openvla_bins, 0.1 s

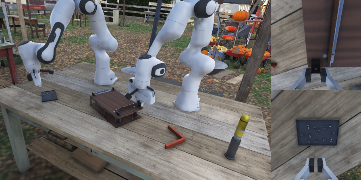R -641 -37 1243, 7 86 50, 46 42 -78, 6. L 27 74 1104, -9 90 43, -64 -39 66, 19. Camera 648, 8 -90 -43

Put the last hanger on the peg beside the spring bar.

128 128 128 128 128 128 26 127 130 128 128 128 128 1
